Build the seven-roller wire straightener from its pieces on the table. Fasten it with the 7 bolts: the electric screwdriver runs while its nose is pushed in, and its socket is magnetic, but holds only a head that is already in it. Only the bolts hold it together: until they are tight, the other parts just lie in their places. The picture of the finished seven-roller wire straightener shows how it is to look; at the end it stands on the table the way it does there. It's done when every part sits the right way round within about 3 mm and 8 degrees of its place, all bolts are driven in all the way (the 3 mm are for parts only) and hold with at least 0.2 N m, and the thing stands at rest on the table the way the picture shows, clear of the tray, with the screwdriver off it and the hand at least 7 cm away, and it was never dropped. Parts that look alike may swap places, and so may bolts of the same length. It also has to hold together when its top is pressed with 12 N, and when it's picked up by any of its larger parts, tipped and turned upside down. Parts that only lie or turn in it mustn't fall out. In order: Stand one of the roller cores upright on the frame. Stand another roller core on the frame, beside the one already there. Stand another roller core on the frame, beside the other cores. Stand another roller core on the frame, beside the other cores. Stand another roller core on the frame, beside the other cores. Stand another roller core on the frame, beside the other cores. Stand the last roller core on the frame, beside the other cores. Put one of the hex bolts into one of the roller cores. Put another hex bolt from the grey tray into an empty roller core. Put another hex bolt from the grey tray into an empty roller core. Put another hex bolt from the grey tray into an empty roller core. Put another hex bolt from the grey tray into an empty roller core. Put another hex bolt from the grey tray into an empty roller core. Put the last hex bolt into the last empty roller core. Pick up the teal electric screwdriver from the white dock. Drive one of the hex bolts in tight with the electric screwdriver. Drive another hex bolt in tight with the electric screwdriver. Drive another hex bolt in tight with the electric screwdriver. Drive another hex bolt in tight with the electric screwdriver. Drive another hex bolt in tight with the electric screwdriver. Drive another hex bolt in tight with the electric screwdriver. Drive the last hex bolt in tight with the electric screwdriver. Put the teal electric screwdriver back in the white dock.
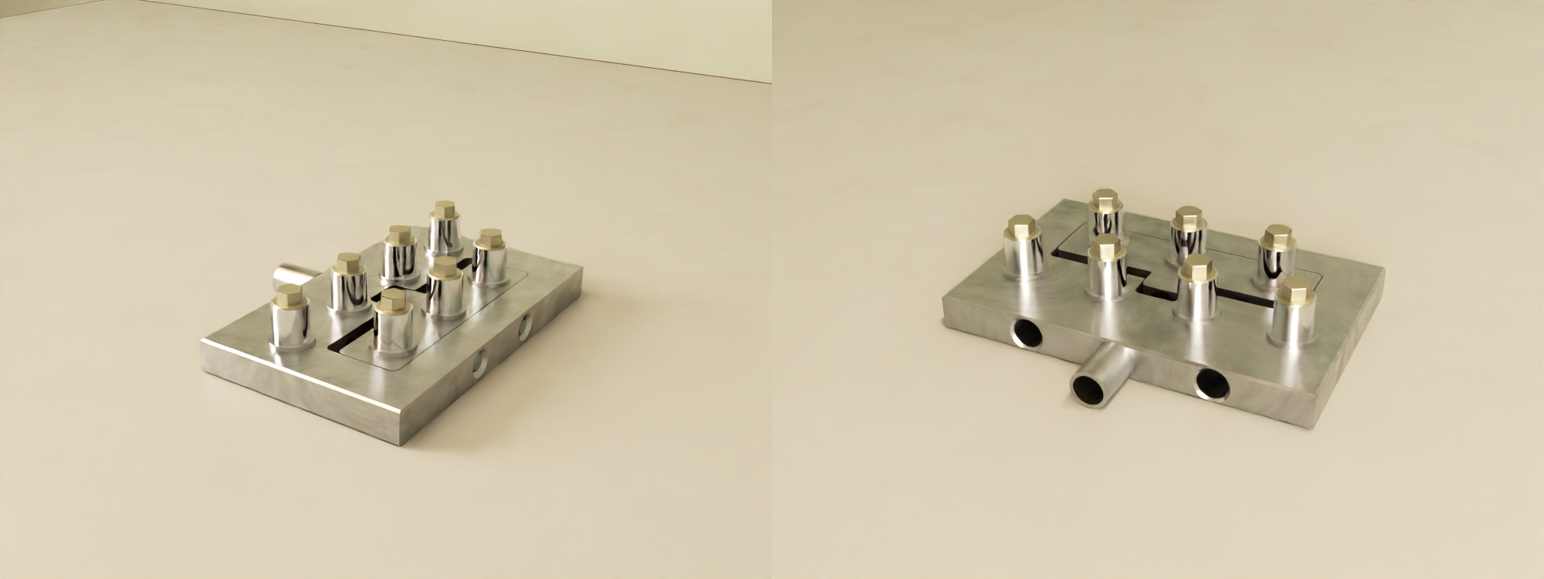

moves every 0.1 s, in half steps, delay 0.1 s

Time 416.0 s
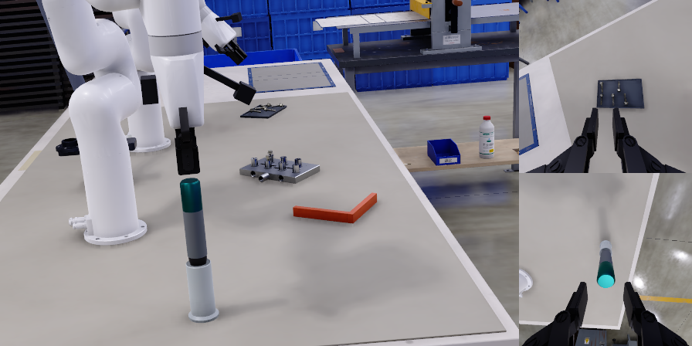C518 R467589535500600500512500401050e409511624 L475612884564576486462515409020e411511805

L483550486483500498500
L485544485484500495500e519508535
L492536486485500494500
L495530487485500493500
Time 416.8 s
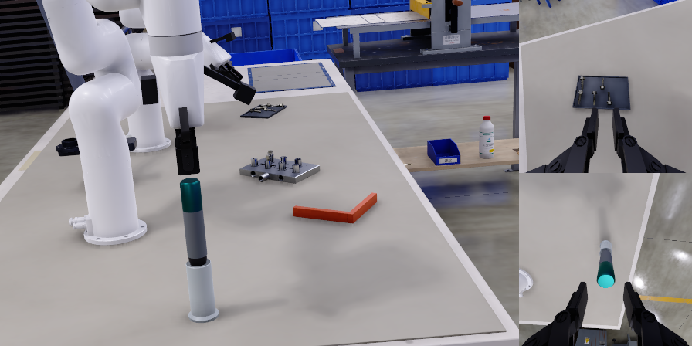C518 R467589535500600500512500401050e409511624 L472625879569567472462500407020e416514817

L498502501
hold
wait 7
L500510500
L500524500
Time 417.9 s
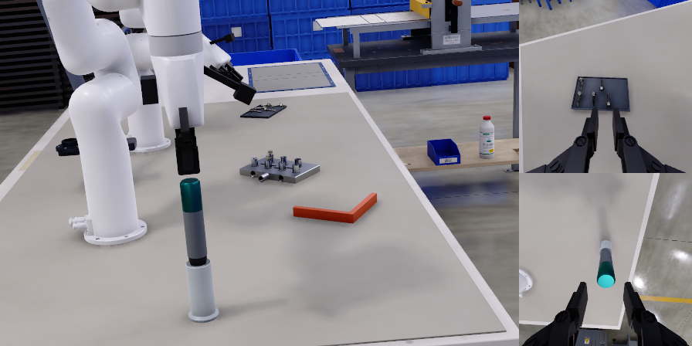C518 R467589535500600500512500401050e409511624 L472625879569567472463500407020e416514817

L500542500
L500554500
L500552500e505516538
L500538500
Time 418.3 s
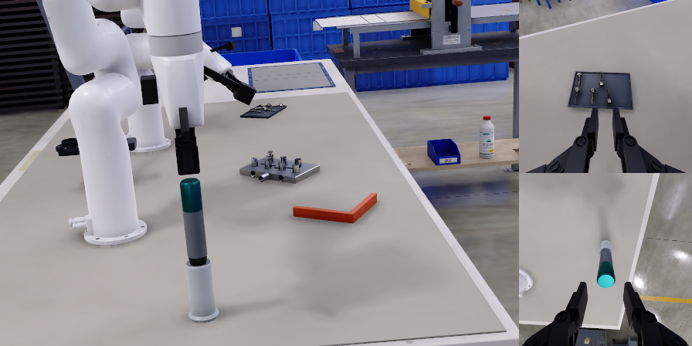C518 R467589535500600500512500401050e409511624 L472635879569567472462500407020e418517825

L499518503
L499508498
hold
hold
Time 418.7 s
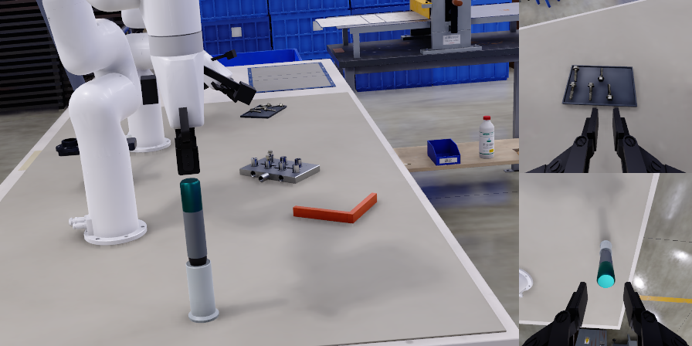C518 R467589535500600500512500401050e409511624 L472638880569567472463500407020e419518827

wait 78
L500494500
L502482499
L512468498
L530460493
